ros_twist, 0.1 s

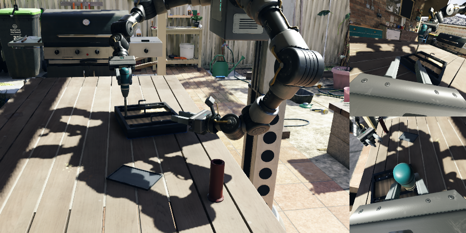R 519 71 196, -16 75 -64, 98 21 0, 36. L 312 323 131, 81 -58 -2, -58 -81 1, 40. Base. Camera 407 1458 543, -7 -94 -34, -100 7 2

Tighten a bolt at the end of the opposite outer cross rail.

right_twist: {linear: {x: 0.002, y: 0.007, z: 0.012}, angular: {x: 0.02, y: 0.00, z: 0.16}}
right_gripper: {position: 0.026}
left_twist: {linear: {x: 0.000, y: 0.000, z: 0.000}, angular: {x: 0.00, y: 0.00, z: 0.00}}
left_gripper: {position: 0.041}
cmd_vel: {linear: {x: 0.000, y: 0.000}, angular: {z: 0.00}}
